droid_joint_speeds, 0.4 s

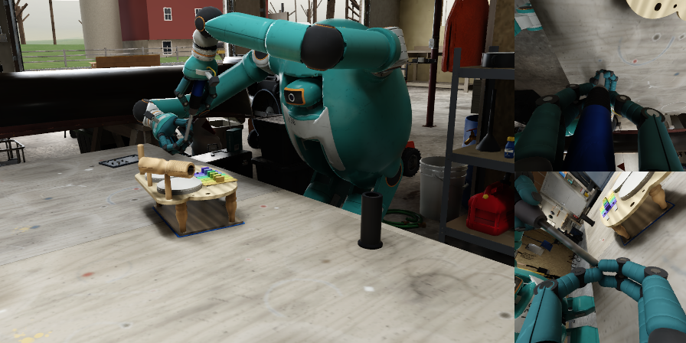R joints 47 57 -23 94 -51 69 -117, 472 -128 121, -8 95 -30, 66 -18 -73, 0, tips 0 -5 128, 12 6 130, -12 4 130. L joints 107 42 -61 97 -80 74 72, 475 -77 231, -2 -47 -88, 100 -9 3, 17, tips 0 18 145, 12 -18 146, -12 -16 147. Torso joints 415. Base. Camera 1105 1008 383, -59 -76 -26, -79 62 -3

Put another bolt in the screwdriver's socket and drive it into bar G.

[0.00, 0.00, 0.00, 0.00, 0.00, 0.00, 0.00, 1.00, 0.000, 0.000, 0.000, 0.000, 0.000, 0.000, 0.000, 0.000, 0.000, 0.00, -0.02, 0.01, -0.02, -0.02, 0.05, -0.51, 0.98, 0.000, 0.000, 0.000, 0.000, 0.000, 0.000, 0.000, 0.000, 0.000, 0.000, 0.000, 0.000, 0.000]
